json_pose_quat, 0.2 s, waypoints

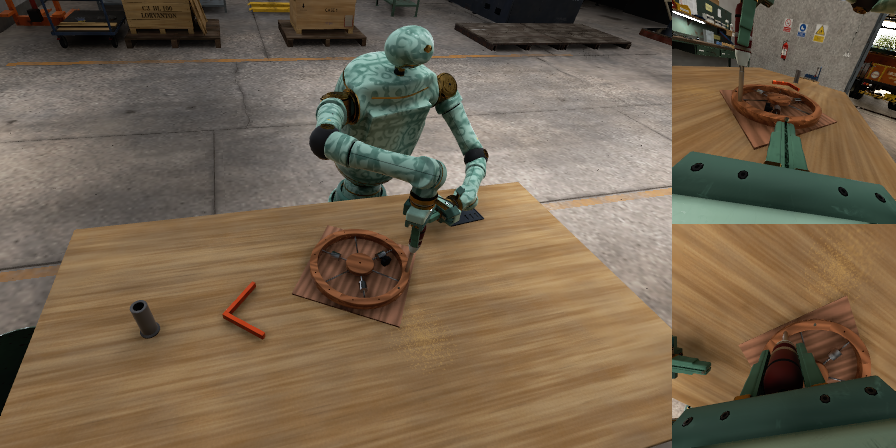R 631 -271 940, 9 5 -99, 50 -87 0, 35. L 503 -112 842, 7 -99 -9, -100 -7 0, 2. Base. Camera 1128 -873 1631, -62 41 -66, 50 86 6
{"right": {"position": [0.631, -0.271, 0.940], "rotation": [0.016, -0.965, -0.259, -0.048], "gripper": 0.035}, "left": {"position": [0.503, -0.112, 0.842], "rotation": [0.460, 0.538, -0.505, 0.494], "gripper": 0.002}, "base": [0.000, 0.000, 0.000]}

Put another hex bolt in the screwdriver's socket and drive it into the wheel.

{"right": {"position": [0.632, -0.270, 0.946], "rotation": [0.018, -0.961, -0.271, -0.052], "gripper": 0.025}, "left": {"gripper": 0.000}}
